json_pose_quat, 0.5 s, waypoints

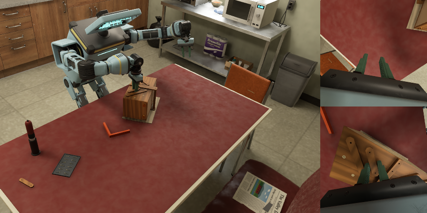R 485 -35 181, 0 0 -100, -96 27 0, 23. L 540 428 303, 25 0 -97, -85 -48 -22, 34. Base. Camera 1563 -1131 1174, -50 64 -59, 75 66 8
{"right": {"position": [0.485, -0.035, 0.181], "rotation": [0.000, -0.602, 0.798, -0.001], "gripper": 0.023}, "left": {"position": [0.540, 0.428, 0.303], "rotation": [0.064, -0.853, 0.507, -0.106], "gripper": 0.034}, "base": [0.000, 0.000, 0.000]}

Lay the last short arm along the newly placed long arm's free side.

{"right": {"position": [0.488, -0.037, 0.230], "rotation": [0.001, -0.602, 0.798, -0.002]}, "left": {"rotation": [0.063, -0.853, 0.507, -0.107]}}
